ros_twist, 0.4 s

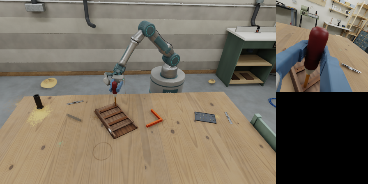R 472 -537 942, 96 -22 -16, -23 -97 -1, 32. Base. Camera 1542 -480 1654, -82 10 -56, 10 99 3

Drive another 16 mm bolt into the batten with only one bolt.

twist: {linear: {x: 0.006, y: -0.002, z: 0.013}, angular: {x: 0.00, y: 0.03, z: 0.00}}
gripper: {position: 0.022}
cmd_vel: {linear: {x: 0.000, y: 0.000}, angular: {z: 0.000}}
